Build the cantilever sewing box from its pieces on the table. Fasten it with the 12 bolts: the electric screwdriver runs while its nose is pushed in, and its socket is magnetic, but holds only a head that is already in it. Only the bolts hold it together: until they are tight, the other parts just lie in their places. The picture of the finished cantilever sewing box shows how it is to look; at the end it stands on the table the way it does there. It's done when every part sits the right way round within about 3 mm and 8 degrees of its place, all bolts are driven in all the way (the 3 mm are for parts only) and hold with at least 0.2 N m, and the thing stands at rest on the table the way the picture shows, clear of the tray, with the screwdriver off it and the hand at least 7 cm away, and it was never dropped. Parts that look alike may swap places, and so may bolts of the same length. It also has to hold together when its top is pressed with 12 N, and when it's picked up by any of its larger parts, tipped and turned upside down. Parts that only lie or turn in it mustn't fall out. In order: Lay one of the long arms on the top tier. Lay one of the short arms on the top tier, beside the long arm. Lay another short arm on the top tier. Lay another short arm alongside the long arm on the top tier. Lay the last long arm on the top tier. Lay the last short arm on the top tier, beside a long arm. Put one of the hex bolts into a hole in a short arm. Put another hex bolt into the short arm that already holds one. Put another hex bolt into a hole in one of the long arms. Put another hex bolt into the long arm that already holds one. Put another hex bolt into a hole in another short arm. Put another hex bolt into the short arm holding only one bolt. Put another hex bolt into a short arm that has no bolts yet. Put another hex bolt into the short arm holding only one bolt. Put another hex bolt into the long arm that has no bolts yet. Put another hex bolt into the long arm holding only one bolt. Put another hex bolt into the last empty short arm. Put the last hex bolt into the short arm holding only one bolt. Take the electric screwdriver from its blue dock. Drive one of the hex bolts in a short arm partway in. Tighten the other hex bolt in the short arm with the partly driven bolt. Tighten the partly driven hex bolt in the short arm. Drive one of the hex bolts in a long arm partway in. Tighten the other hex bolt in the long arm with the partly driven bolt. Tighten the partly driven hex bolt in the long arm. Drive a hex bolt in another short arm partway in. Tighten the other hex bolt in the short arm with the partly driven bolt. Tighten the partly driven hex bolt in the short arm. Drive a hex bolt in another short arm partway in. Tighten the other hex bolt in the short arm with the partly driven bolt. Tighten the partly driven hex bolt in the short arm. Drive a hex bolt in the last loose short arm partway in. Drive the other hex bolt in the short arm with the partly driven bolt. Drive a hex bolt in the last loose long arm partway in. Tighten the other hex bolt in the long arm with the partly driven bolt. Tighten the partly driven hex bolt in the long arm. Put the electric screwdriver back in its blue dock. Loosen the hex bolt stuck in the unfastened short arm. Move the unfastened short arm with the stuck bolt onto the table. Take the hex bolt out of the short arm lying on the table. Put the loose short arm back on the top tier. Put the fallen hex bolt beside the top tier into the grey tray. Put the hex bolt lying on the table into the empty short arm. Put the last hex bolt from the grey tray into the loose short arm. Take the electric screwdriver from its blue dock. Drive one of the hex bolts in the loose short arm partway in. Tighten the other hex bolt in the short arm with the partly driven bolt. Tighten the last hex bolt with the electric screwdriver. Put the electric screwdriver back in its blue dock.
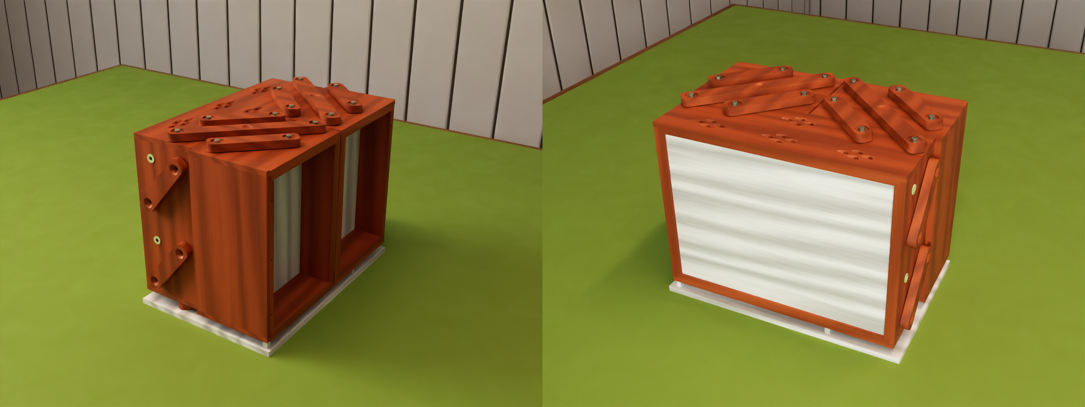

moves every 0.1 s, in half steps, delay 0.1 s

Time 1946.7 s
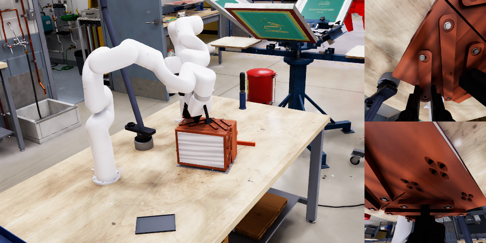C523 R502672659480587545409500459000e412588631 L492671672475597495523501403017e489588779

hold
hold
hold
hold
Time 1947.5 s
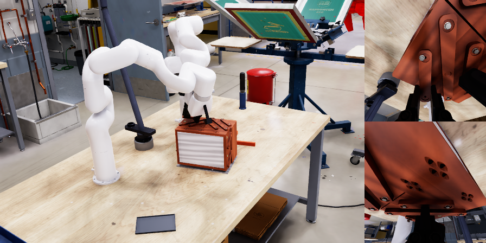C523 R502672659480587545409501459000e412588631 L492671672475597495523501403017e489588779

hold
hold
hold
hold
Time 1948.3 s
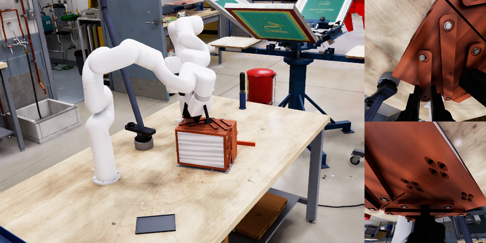C523 R502672659480587545409501459000e412588631 L492671672475597495523501403017e489588779

hold
L500496500
hold
hold
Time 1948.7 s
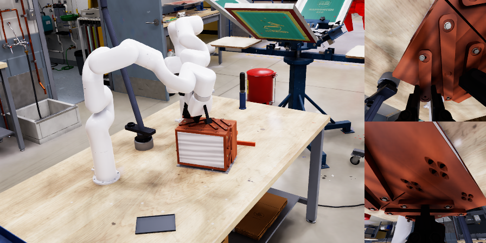C523 R502672659480587545409501460000e412588631 L492671672475597495523501403017e489588779

hold
hold
hold
hold
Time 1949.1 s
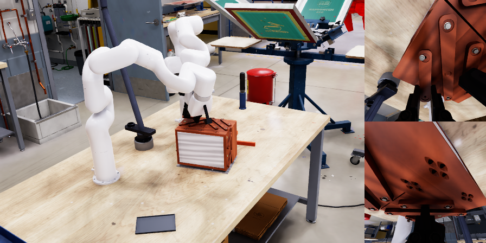C523 R502672659480587545409500459000e412588631 L492671672475597495523501403017e489588779

hold
hold
hold
hold
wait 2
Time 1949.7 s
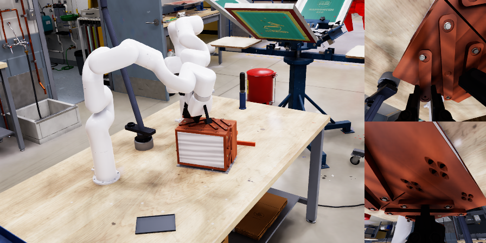C523 R502672659480587545409501459000e412588631 L492670672475597495523501403017e489588779

hold
hold
hold
hold
hold
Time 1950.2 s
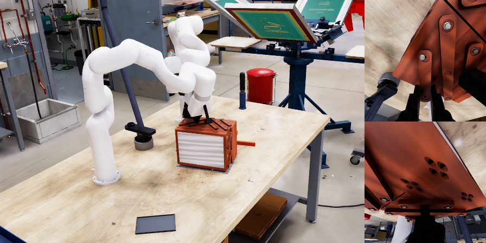C523 R502672659480587545409500460000e412588631 L492670672475597495523501403017e489588779

hold
hold
hold
hold
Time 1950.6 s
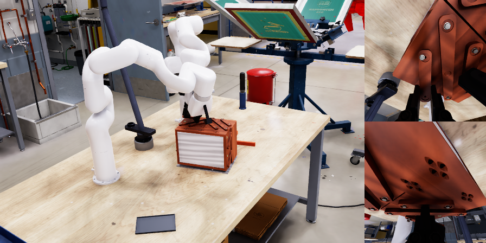C523 R502672659480587545409500460000e412588631 L492670672475597495523501403017e489588779

hold
hold
hold
hold
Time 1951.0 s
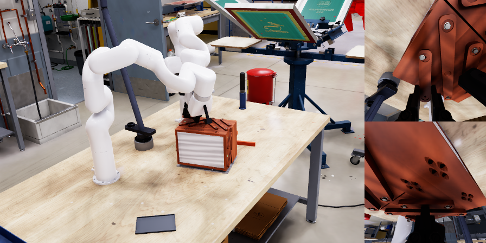C523 R502672659480587545409501459000e412588631 L492670672474597495523501403017e489588779

hold
hold
L498498500
L498496500
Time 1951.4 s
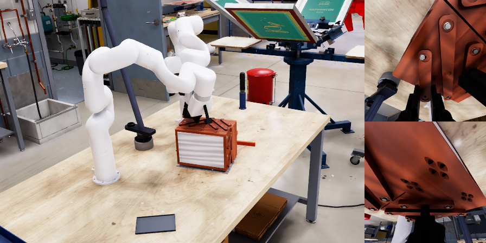C523 R502672659480587545409501459000e412588631 L492670672475597495523501403017e489588779

hold
hold
hold
hold
hold
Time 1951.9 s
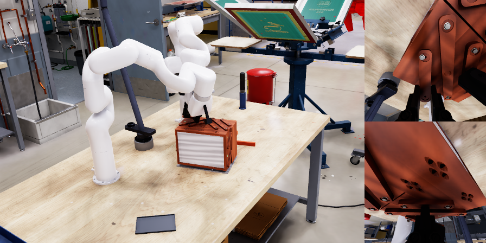C523 R502672659480587545409501459000e412588631 L492670672475597495523501403017e489588779

hold
hold
hold
hold
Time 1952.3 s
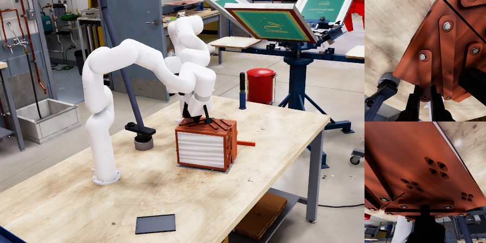C523 R502672659480587545409500459000e412588631 L492670672475597495523501403017e489588779

hold
hold
hold
hold
hold
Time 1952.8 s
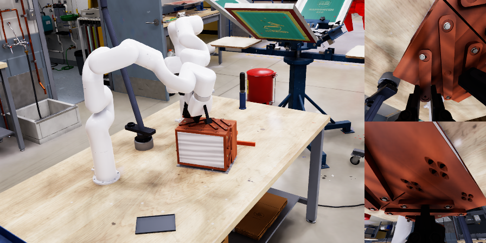C523 R502672659480587545409501459000e412588631 L492670672475597495523501403017e489588779

hold
hold
hold
hold
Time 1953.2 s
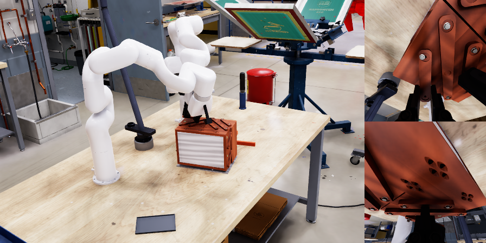C523 R502672659480587545409500459000e412588631 L492670672475597495523501403017e489588779

hold
hold
hold
hold
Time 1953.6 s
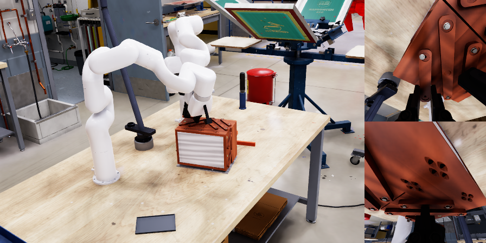C523 R502672659480587545409500459000e412588631 L492670672475597495523501403017e489588779

hold
hold
hold
hold
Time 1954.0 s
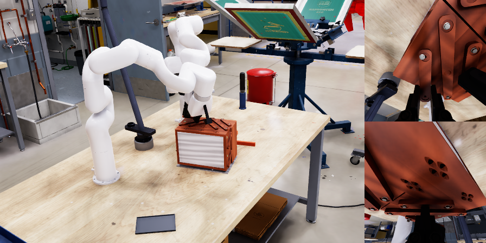C523 R502672659480587545409501459000e412588631 L492670672475597495523501403017e489588779

hold
L498496500
hold
hold
hold
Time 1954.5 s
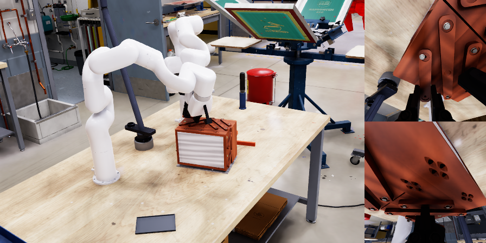C523 R502672659480587545409500459000e412588631 L492670672475597495523500403017e489588779

hold
hold
hold
hold
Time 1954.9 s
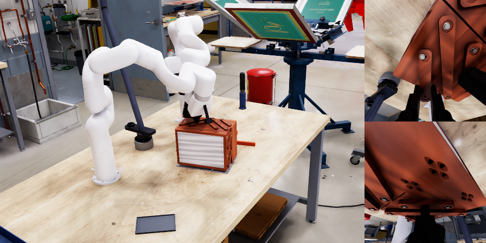C523 R502672659480587545409500459000e412588631 L492670672475597495523500403017e489588779

hold
hold
hold
hold
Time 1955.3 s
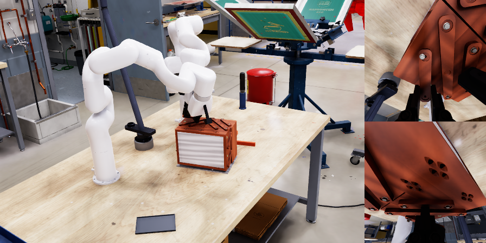C523 R502672659480587545409500459000e412588631 L492670672475597495523500403017e489588779

hold
hold
hold
hold
hold
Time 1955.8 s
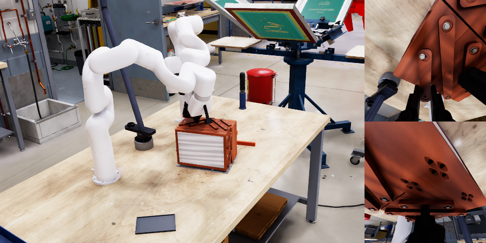C523 R502672659480587545409500459000e412588631 L492670672475597495523501403017e489588779

hold
hold
hold
hold
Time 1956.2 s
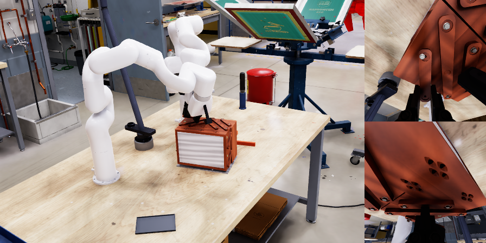C523 R502672659480587545409501459000e412588631 L492670672474597495523500403017e489588779

hold
hold
hold
hold
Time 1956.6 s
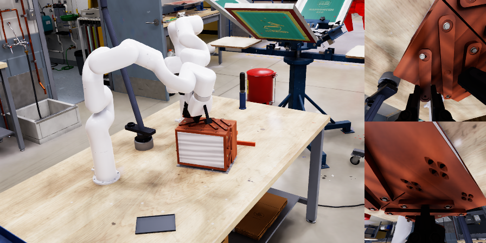C523 R502672659480587545409500459000e412588631 L492670672474597495523500403017e489588779

hold
hold
hold
hold
